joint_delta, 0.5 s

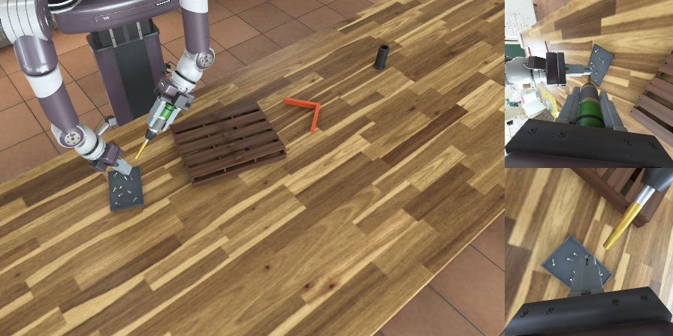R joints 19 68 28 81 67 27 -35, 406 -208 78, 3 44 -90, 76 57 30, 2. L joints -21 53 28 97 118 45 -100, 395 -84 192, 10 -70 -70, 10 71 -70, 33. Torso joints 872. Base. Camera 1247 -292 1022, -54 33 -77, 51 86 1

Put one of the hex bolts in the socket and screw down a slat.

R567549459507543618750498 L502499501502500502498468 B500500500
